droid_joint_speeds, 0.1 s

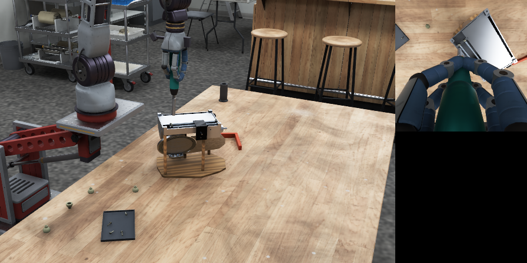R joints 19 6 105 0 69 -108, 721 -144 366, 0 0 -100, 0 100 0, 0, tips 21 -4 144, 18 7 145, -18 3 145, -18 -8 145. Torso joints 380. Base. Camera 1390 -1491 825, -36 84 -40, 91 41 2

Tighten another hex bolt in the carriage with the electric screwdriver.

[0.02, 0.01, 0.08, 0.00, -0.09, -0.02, 1.00, 0.000, 0.000, 0.000, 0.000, 0.000, 0.000, 0.000, 0.000, 0.000, 0.000, 0.000, 0.000, 0.000, 0.000, 0.000, 0.00]
